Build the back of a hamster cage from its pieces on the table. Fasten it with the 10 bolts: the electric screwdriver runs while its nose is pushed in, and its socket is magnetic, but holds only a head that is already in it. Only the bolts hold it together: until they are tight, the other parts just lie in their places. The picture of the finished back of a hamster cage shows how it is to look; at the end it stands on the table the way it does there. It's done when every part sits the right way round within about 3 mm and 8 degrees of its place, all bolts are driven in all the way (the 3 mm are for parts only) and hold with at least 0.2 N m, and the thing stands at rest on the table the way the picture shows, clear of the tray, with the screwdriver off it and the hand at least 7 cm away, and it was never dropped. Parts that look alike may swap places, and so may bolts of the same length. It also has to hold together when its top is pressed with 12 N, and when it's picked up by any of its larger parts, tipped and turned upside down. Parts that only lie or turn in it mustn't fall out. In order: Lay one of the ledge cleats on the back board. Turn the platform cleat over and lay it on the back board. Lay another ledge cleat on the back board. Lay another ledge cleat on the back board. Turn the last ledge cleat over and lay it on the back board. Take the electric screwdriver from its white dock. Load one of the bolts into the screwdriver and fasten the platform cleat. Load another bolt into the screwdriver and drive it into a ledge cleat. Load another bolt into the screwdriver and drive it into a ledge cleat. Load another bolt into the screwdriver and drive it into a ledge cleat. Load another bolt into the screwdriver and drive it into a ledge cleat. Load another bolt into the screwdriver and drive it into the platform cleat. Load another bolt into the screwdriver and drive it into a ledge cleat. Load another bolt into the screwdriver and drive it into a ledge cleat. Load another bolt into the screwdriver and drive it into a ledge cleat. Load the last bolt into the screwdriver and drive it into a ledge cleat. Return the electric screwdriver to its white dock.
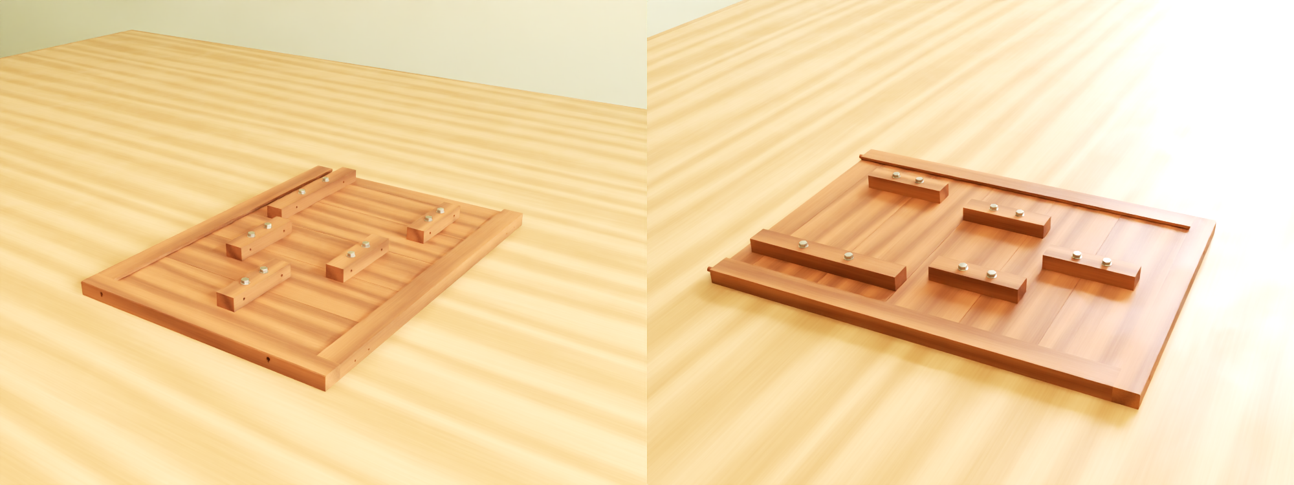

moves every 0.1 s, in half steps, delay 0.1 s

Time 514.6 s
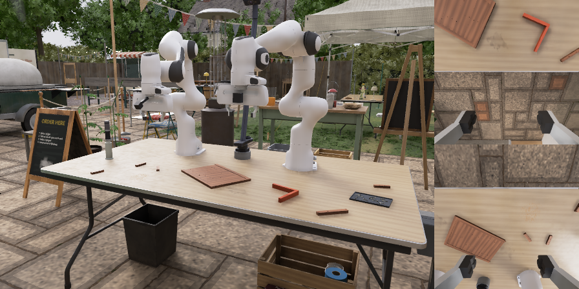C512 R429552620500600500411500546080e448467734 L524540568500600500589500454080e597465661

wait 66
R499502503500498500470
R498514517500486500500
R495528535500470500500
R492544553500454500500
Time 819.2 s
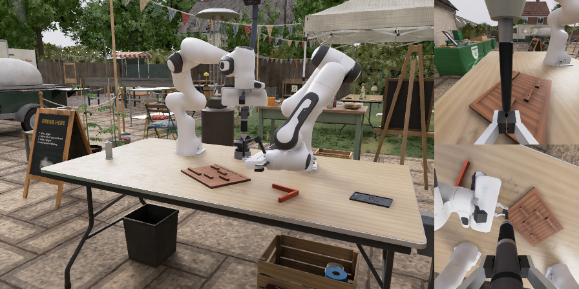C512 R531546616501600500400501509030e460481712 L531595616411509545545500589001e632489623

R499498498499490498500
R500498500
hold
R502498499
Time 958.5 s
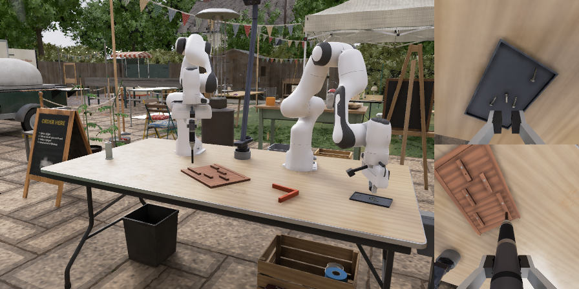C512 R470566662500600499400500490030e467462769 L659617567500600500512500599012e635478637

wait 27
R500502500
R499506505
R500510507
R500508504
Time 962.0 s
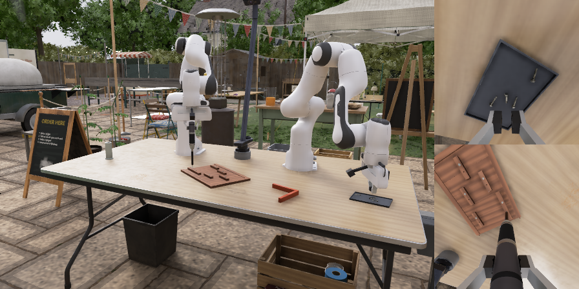C512 R469569663500600499400500490030e467462768 L659617567500600500512500599012e635478636

R500504500
R500504500
hold
hold
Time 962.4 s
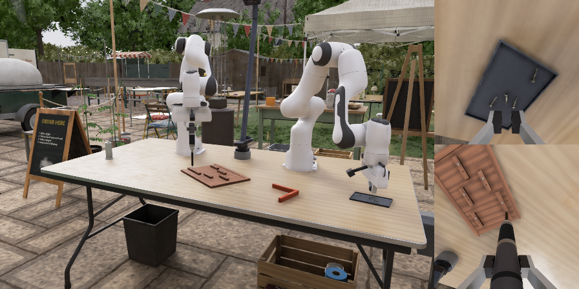C512 R469571663500600499400500490030e466462767 L659617567500600500512500599012e635478636

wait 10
R500508500
R500522500
R500526500
R500518500
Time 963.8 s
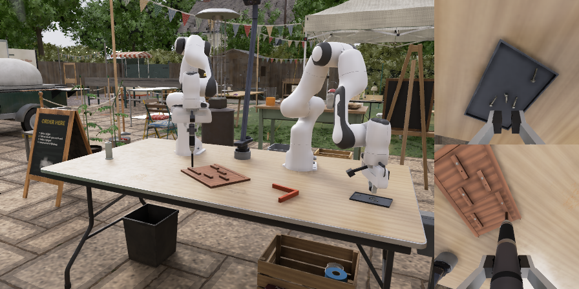C512 R469573663500600499400500490030e466462766 L659617567500600500512500599012e635478636

R500512500
hold
R499510503
hold
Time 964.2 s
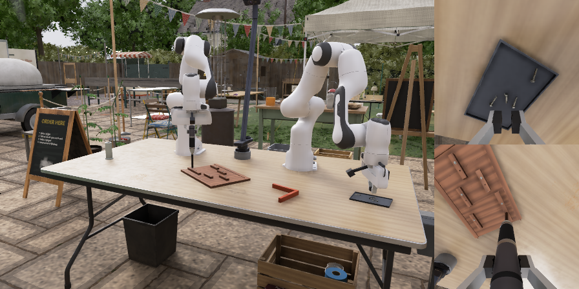C512 R469574663500600499400500490030e465461764 L659617567500600500512500599012e635478636

hold
L499502498500500500488
L499508498
L499516498
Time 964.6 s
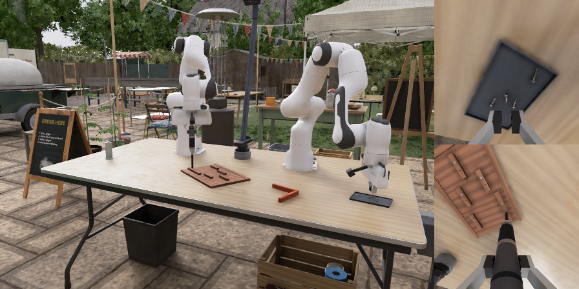C512 R469574663500600499400500490030e465461764 L659617567500600500512500599012e635479636

L498520501
L498518501
L500514500
L500512500
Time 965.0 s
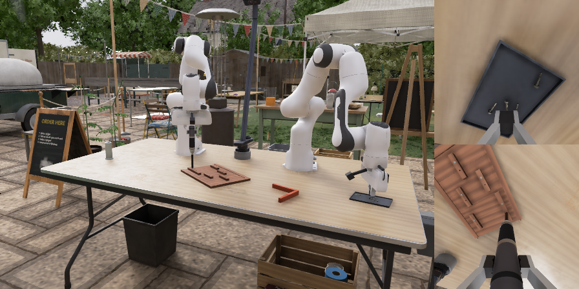C512 R469574663500600499400500490030e465461764 L658621567500600500512500599000e636481633

L500508500
L500504500
L500504500
L500506500
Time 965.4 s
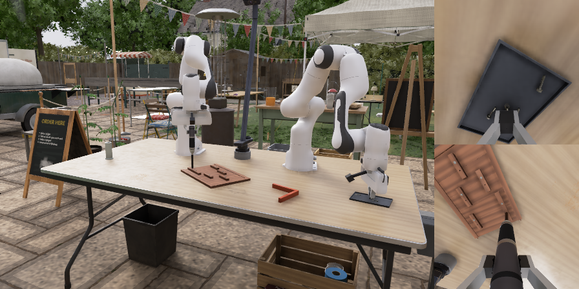C512 R469574663500600499400500490030e465461764 L658622567500600500512500599000e636482633

L500506500
L498504501
R501508502 L494502501
L490502503
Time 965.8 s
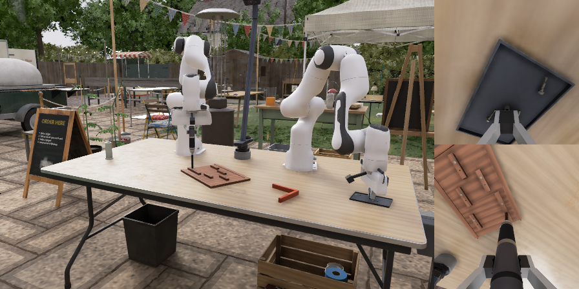C512 R469574663500600499400500490030e465461764 L658623567500600500512500599000e636482632

L486502504
L486502504
L487502501
R498508501 L488502503
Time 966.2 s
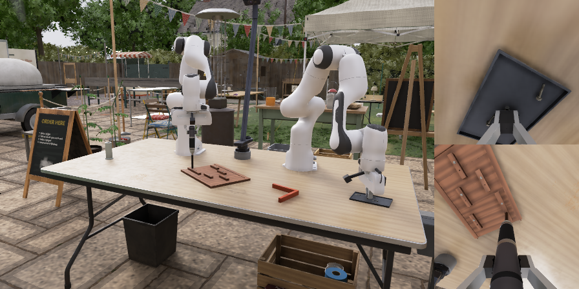C512 R470575663500600499400500490030e465461764 L656623567500600500512500599000e635482632

L487502501
L488502503
R501506502 L488502503
L489500502
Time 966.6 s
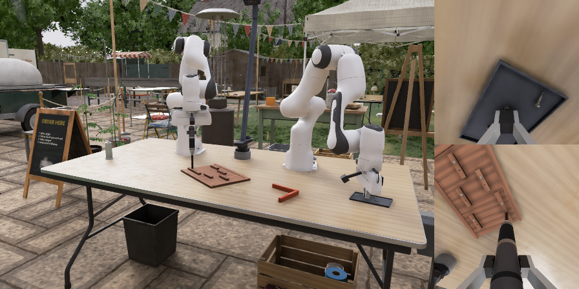C512 R469575663500600499400500490030e465461764 L653623568500600500512500599000e633481632

L493498500
L497492499
R499508503 L499484498
L501476497500500500514
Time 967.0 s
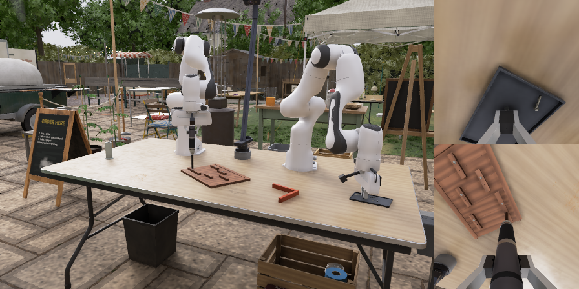C512 R469575663500600499400500490030e465461764 L652622568500600500512500599000e633480633

L504472500500502500512
L509470499500502500518
L512478497500502500500
R500508500 L512488497
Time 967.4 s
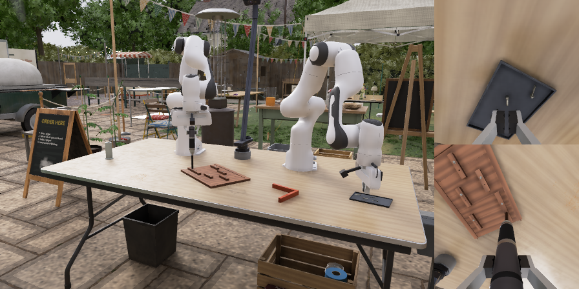C512 R469575663500600499400500490030e465461764 L653617568500600499513501599017e632477637

L507496500
hold
hold
hold
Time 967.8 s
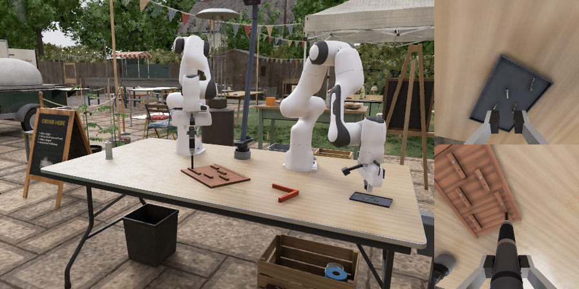C512 R469575663500600499400500490030e465461763 L654616568500600499513501599018e632477637

hold
hold
hold
R501508502
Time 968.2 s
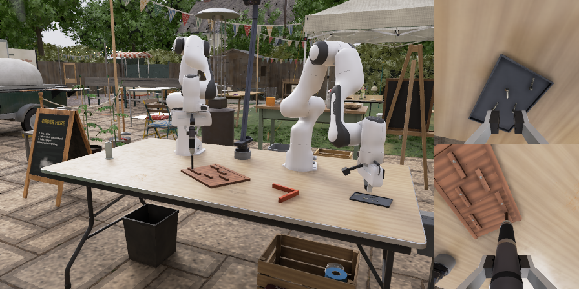C512 R469575663500600499401500489030e465461764 L654616568500600500513500599018e632477637

hold
hold
R498506501
hold
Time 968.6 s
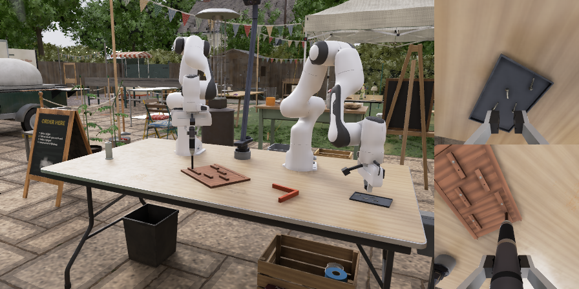C512 R470576663500600499400500490030e465461763 L654616568500600500513500599018e632477637

hold
R501506502
hold
hold
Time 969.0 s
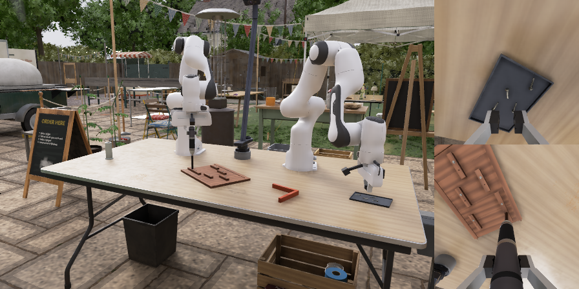C512 R469576663500600499400500490030e465461763 L654616568500600500513500599018e632477637

hold
hold
hold
hold
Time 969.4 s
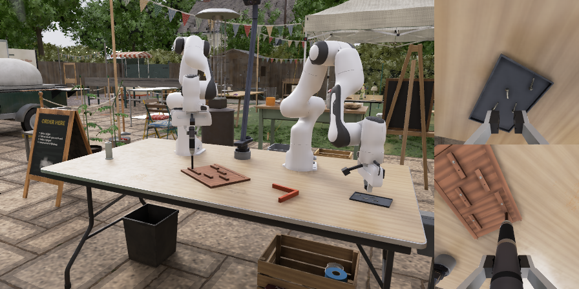C512 R469575663500600499400500490030e465461764 L654616568500600500513500599018e632477637

hold
hold
hold
hold
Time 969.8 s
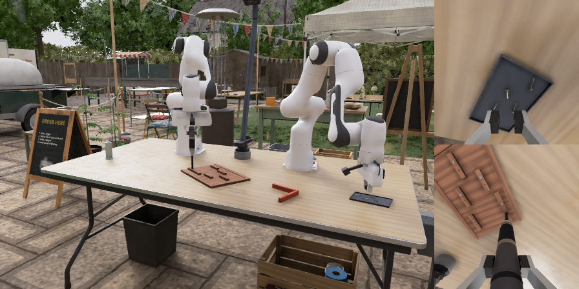C512 R469575663500600499400500490030e465461764 L654616568500600500513500599018e632477637

hold
hold
hold
hold
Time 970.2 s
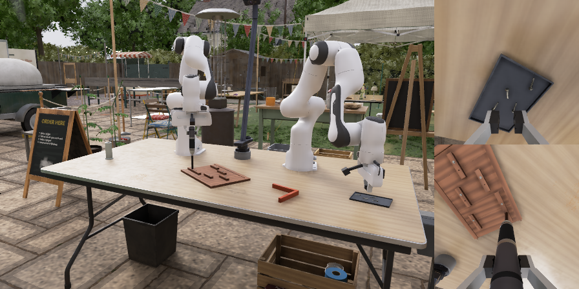C512 R469575663500600499400500490030e465461764 L654616568500600500513500599018e632477637

hold
hold
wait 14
L500508500
L500518500
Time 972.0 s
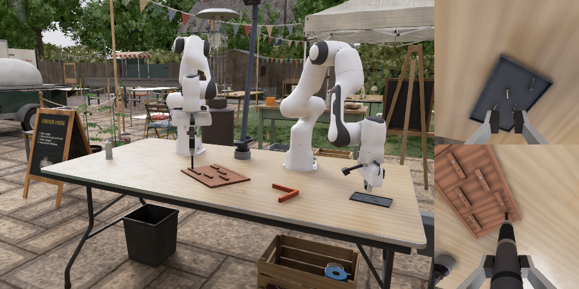C512 R469575663500600499400500490030e465461764 L654616567500600499513501599018e632477637

L501526502
L501526502
L501522502
L501514502
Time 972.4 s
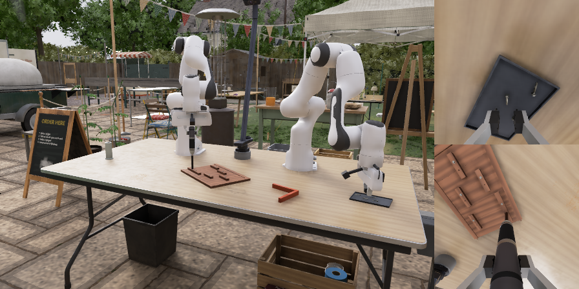C512 R469575663500600499400500490030e465461764 L654620568500600500513500599018e633480634

L502508499
L500508500
hold
hold
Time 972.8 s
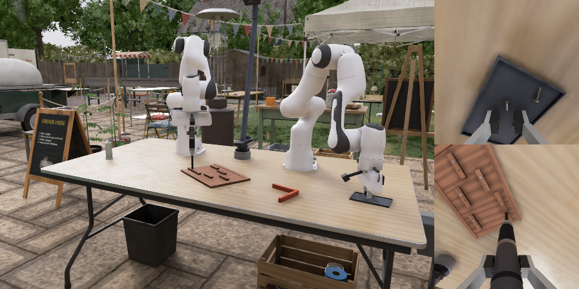C512 R469575663500600499400500490030e465461764 L654623568500600500513500599018e634481632

hold
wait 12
L500502500
hold
L500504500
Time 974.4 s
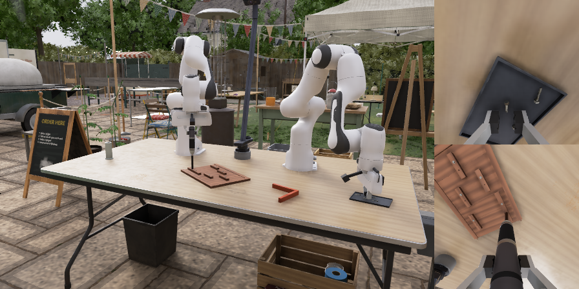C512 R469575663500600499400500490030e465461764 L654623568500600500513500599018e634481632

L500506500
L500508500
L500506500
L500504500
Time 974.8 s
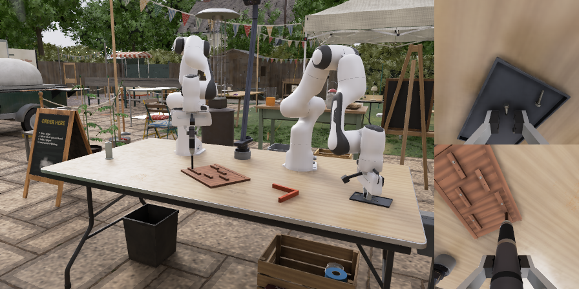C512 R469575663500600499400500490030e465461764 L654624568500600499513501599018e634482632

L500504500
hold
hold
hold
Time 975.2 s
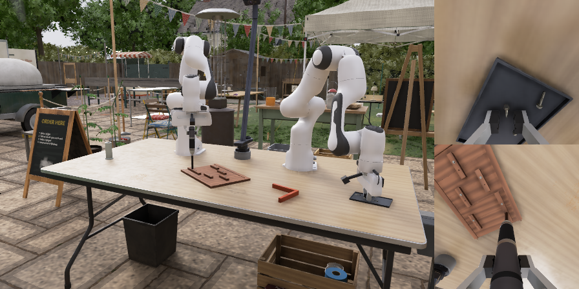C512 R469575663500600499400500490030e465461764 L654625568500600499513500599018e634482631

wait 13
L500500500501500497500
L500500500500500496482
hold
hold
hold
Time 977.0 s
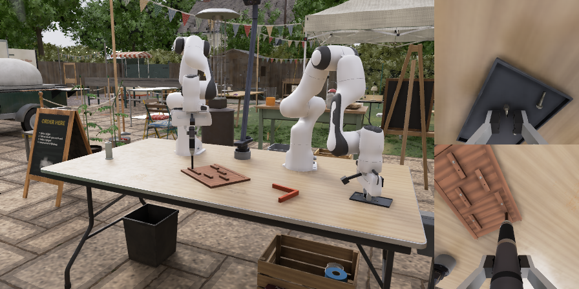C512 R469575663500600499400500490030e465461764 L654625568502600499513500599009e633482631

L500500500
L500496500
L500488500
L500480500
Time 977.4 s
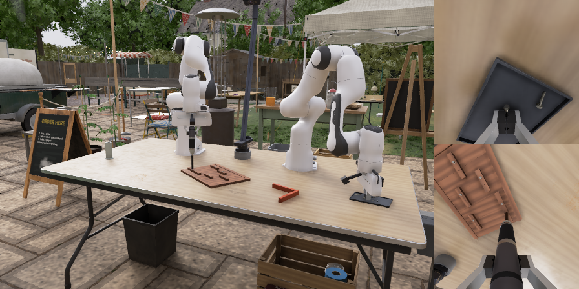C512 R469575663500600499400500490030e465461764 L654624568502600499513500599002e633482631

L500474500
L500478500
hold
hold
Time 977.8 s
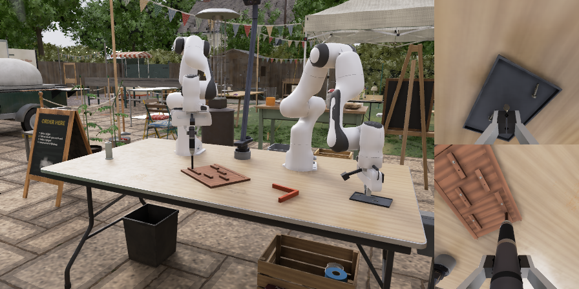C512 R469575663500600499400500490030e465461764 L654620568502600499513501599002e632479634

hold
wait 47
R501508502
R520506502499502510500 L489486504501502502500
R547504505497502527500 L470468513503502505500
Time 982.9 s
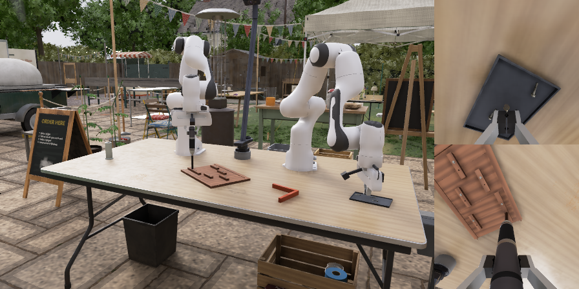C512 R470576663500600499400500491030e465461764 L654620568502600500513500599002e632479634

R564506507496500537500 L443460522505502509500
R564510507496498537500 L419468531509504516500
R564516507498498536500 L403472536511506519500
R567520507500498535500 L399472538512504521500
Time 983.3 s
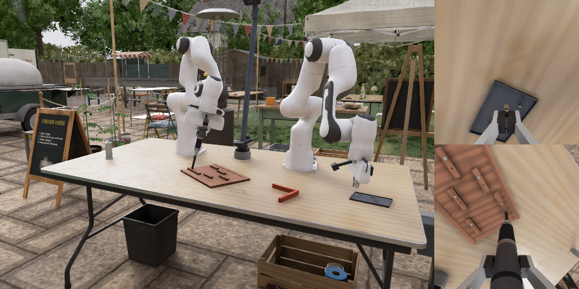C512 R482576664471596496405471492030e469462762 L641613573494600503516498599002e628474641

R561512506499498526500 L399470538512506521500
R549496501499498514500 L400470539511506523500
R540470486499500503500 L400472539512506525500
R540444465500500493500 L397476541513506527500
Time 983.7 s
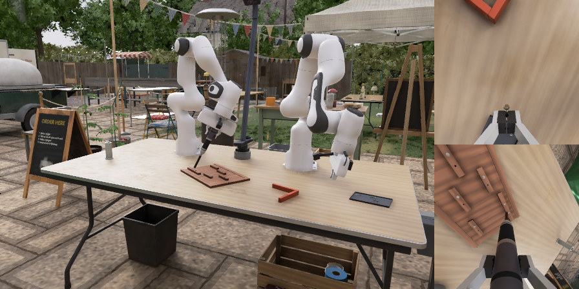C512 R494578665455589495411455492030e467463752 L620606581479597511520493598002e622468649

R541424451502500487500 L395478542513506530500
R542416448501500486500 L395478542514506531500
R542416445499500487500 L393480543516508535500
R543418443501500486500 L393480543516508539500
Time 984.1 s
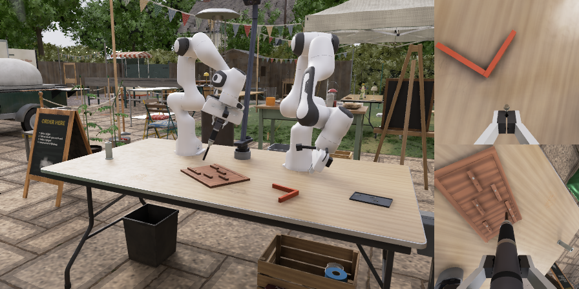C512 R504560654465593495407464491030e466463751 L595601591458588522528489595002e616466655

R544422440503500485500 L394482545515508542500
R544426437502500483500 L393486543517508546500e507508480
R548434431501500481500 L392492542516508548500
R548440423501500481500e461528414 L392494537517506553500
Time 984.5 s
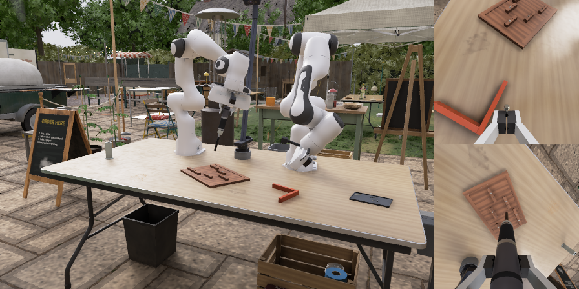C512 R512546643475597497404475491030e462464743 L576599598438572532536489593002e615466654

R552452419501500478500 L392496537518506554500
R556466414502500476500 L393498539518504554500
R555484419502500476500 L394498541518504554500e534556415
R548496428500500477500 L398498539516502555500
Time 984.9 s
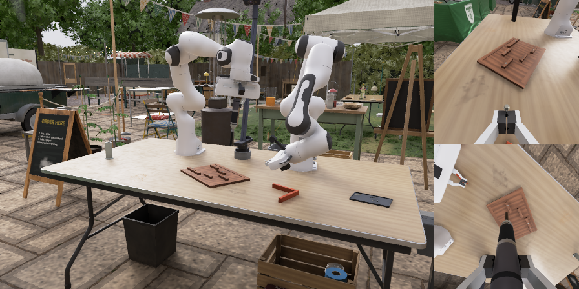C512 R525537623493600499401493491030e456475719 L550598608417536543544494589002e620475637

R538506450499498482500 L407496538515502549500
R520516475499498491500 L416494539511500540500
R509514492500500496500 L436492533507500524500
L457492522
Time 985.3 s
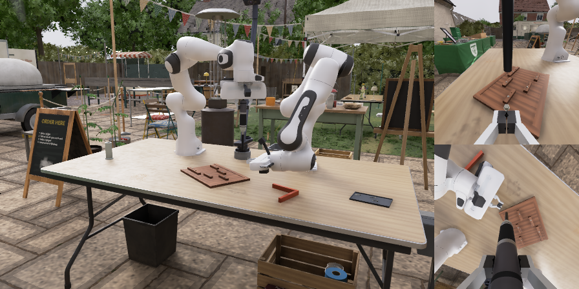C512 R530539617501600499401501490030e456480712 L534597614412509546546500589002e624485626

L478494510
L491498505
hold
R500498500
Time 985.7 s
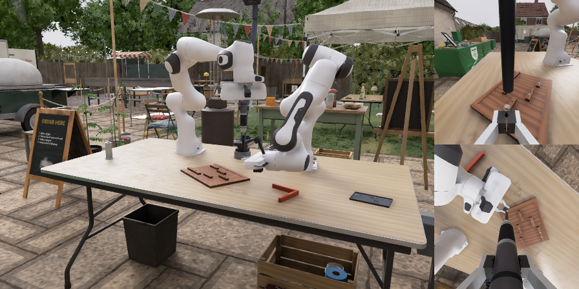C512 R530539617502600499400502491030e456480712 L530596616411508546546500589002e622486624

L500500500
R500498500499500503500
hold
hold
hold
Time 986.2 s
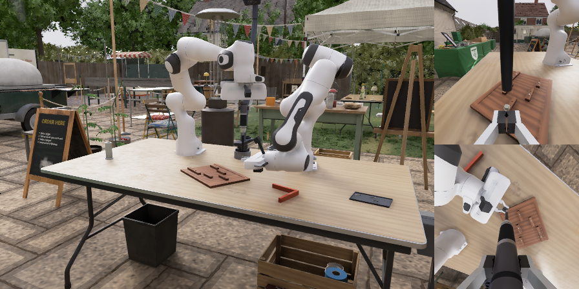C512 R530539617500600499400500491030e457481712 L530596616411508546546500589002e622486624

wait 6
R500502500
R499516498
R497528499
R497528499
R498516501
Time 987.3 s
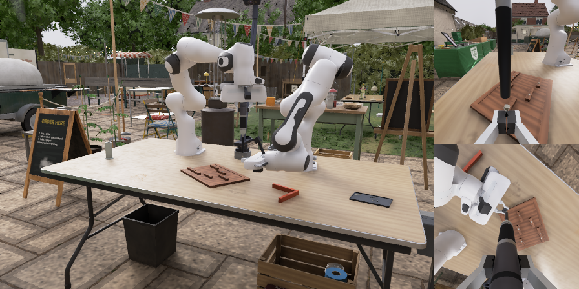C512 R530543616500600499400500491030e456481711 L530596616411508546546500589002e622486624

R498510501
R498508501
hold
hold
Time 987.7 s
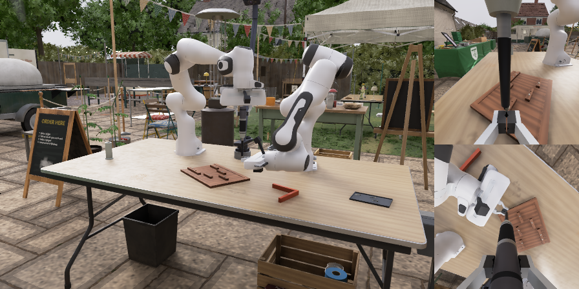C512 R529546616500600499400500490030e456481711 L530596616411508546546500589002e622486624

hold
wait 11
R504500500
R510502501
R508502502500532500500
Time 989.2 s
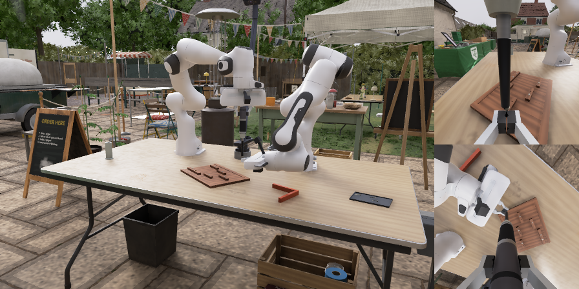C512 R530546616500600499400500491030e456481711 L530596616412508546546500589002e622486624

R500500500499576498500e507496505
R497498499499604498500
R496500498499610498500
R498498501500608500500
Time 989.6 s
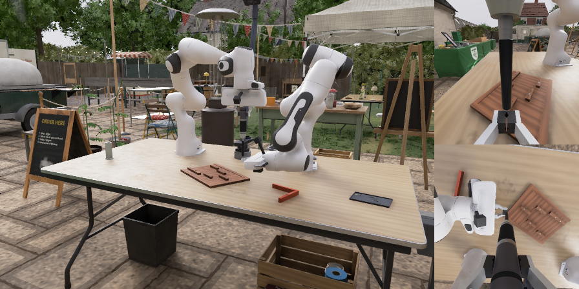C512 R530546616500600499417501555030e459480713 L530596616411508546546500589002e622486624

R498498501498604501500
R500498500498542501500
R502498499498456501500
R501498497500402500500e481508488
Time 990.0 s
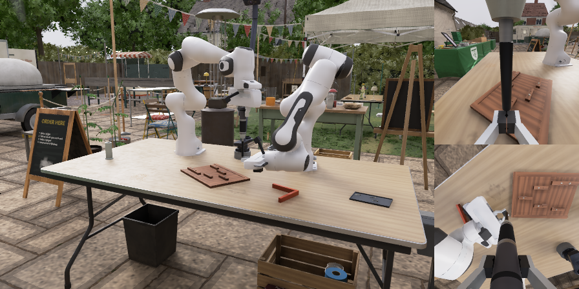C512 R530546617500600499435501576030e461479714 L530596616411508546546500589001e622486624

R502498499498390501500
R502498499500392500500 L500500500
R502498499499392498500
R502500499499424498500
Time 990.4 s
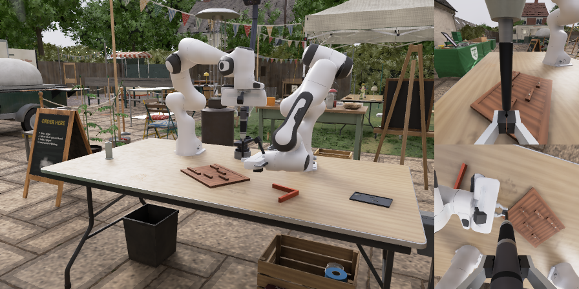C512 R530546616500600499401500514030e458481712 L530596616411508546546500589001e622486624

hold
R502498499499496498500
hold
hold
